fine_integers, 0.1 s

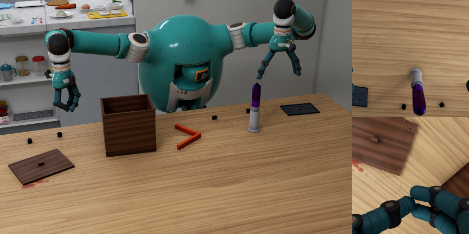R 462 -551 972, 0 1 -100, -71 71 1, 0, tips 0 -3 137, 12 8 141, -12 8 141. L 541 205 1049, 0 0 -100, 0 -100 0, 126, tips 0 75 145, 12 -74 147, -12 -74 147. Base. Camera 1937 -558 1650, -86 23 -45, 26 96 -1
46206,-55132,97194,-12017,28994,162,0,0,-344,13673,1152,778,14091,-1152,779,14091,54086,20537,104935,-31371,-42,-66,12610,0,7514,14544,1152,-7407,14654,-1151,-7407,14654,0,0,0

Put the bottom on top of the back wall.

46626,-59537,94393,-14033,28131,46,2344,0,-2146,14496,1151,2050,14612,-1152,2050,14612,54088,20532,104940,-31366,-42,-60,12610,0,7514,14544,1151,-7407,14654,-1151,-7407,14654,1,0,0
